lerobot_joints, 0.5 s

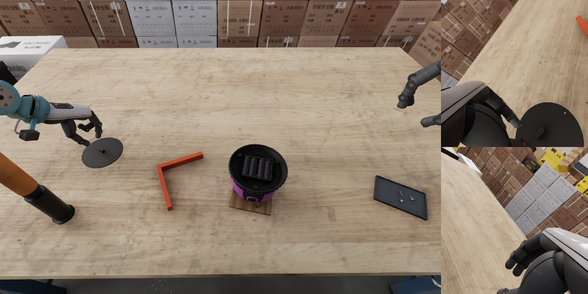R joints 25 76 13 124 85 -70 9, 478 -345 254, 19 9 -98, 89 41 21, 29, tips 15 25 124, 24 69 125, 6 69 125. L joints 61 57 -46 82 82 -59 -24, 596 363 52, 0 0 -100, -82 58 0, 9, tips 15 -30 124, 16 -64 125, 6 -44 74. Torso joints 212. Base. Head 0 50. Camera 187 0 500, 64 0 -77, 0 -100 0
{"right_j1.pos": 24.6, "right_j2.pos": 76.1, "right_j3.pos": 12.7, "right_j4.pos": 124.1, "right_j5.pos": 84.6, "right_j6.pos": -70.0, "right_j7.pos": 9.4, "right_grip.pos": 31, "right_thumb_x.pos": 14.7, "right_thumb_y.pos": 24.8, "right_thumb_z.pos": 124.5, "right_index_x.pos": 23.8, "right_index_y.pos": 69.1, "right_index_z.pos": 125.5, "right_middle_x.pos": 6.4, "right_middle_y.pos": 69.2, "right_middle_z.pos": 125.4, "left_j1.pos": 60.6, "left_j2.pos": 57.4, "left_j3.pos": -46.5, "left_j4.pos": 81.5, "left_j5.pos": 82.3, "left_j6.pos": -58.6, "left_j7.pos": -23.7, "left_grip.pos": 10, "left_thumb_x.pos": 14.9, "left_thumb_y.pos": -29.5, "left_thumb_z.pos": 124.1, "left_index_x.pos": 15.6, "left_index_y.pos": -64.3, "left_index_z.pos": 125.3, "left_middle_x.pos": 6.5, "left_middle_y.pos": -43.7, "left_middle_z.pos": 74.1, "t1.pos": 211.6, "forward.pos": 0.0, "left.pos": 0.0, "turn_left.pos": 0.0, "pan.pos": 0.1, "tilt.pos": 49.9}

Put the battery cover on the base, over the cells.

{"right_j1.pos": 24.6, "right_j2.pos": 76.1, "right_j3.pos": 12.6, "right_j4.pos": 124.1, "right_j5.pos": 84.6, "right_j6.pos": -70.0, "right_j7.pos": 9.4, "right_grip.pos": 31, "right_thumb_x.pos": 14.8, "right_thumb_y.pos": 25.0, "right_thumb_z.pos": 124.4, "right_index_x.pos": 23.9, "right_index_y.pos": 68.5, "right_index_z.pos": 125.6, "right_middle_x.pos": 6.3, "right_middle_y.pos": 68.6, "right_middle_z.pos": 125.4, "left_j1.pos": 59.0, "left_j2.pos": 57.7, "left_j3.pos": -47.0, "left_j4.pos": 83.8, "left_j5.pos": 79.6, "left_j6.pos": -56.5, "left_j7.pos": -19.3, "left_grip.pos": 10, "left_thumb_x.pos": 14.9, "left_thumb_y.pos": -29.5, "left_thumb_z.pos": 124.1, "left_index_x.pos": 15.4, "left_index_y.pos": -64.6, "left_index_z.pos": 125.3, "left_middle_x.pos": 6.4, "left_middle_y.pos": -43.7, "left_middle_z.pos": 74.2, "t1.pos": 211.6, "forward.pos": 0.0, "left.pos": 0.0, "turn_left.pos": 0.0, "pan.pos": 0.1, "tilt.pos": 50.0}
